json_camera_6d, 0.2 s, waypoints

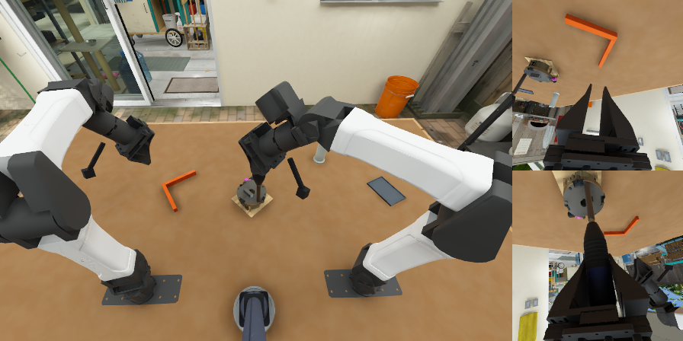R 8 -8 565, -54 17 83, -61 59 -52, 37. L -337 -31 638, 38 32 87, -65 -57 50, 21. Camera 1403, 0 -66 -75
{"right": {"position": [0.008, -0.008, 0.565], "rotation": [0.580, 0.788, 0.209, -0.614, 0.591, -0.523], "gripper": 0.037}, "left": {"position": [-0.337, -0.031, 0.638], "rotation": [-0.659, 0.753, 0.007, -0.651, -0.575, 0.495], "gripper": 0.021}}

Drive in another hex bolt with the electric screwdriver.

{"right": {"position": [0.008, -0.007, 0.566], "rotation": [0.580, 0.788, 0.208, -0.614, 0.591, -0.523], "gripper": 0.027}, "left": {"position": [-0.337, -0.031, 0.638], "rotation": [-0.659, 0.753, 0.006, -0.652, -0.574, 0.495], "gripper": 0.021}}
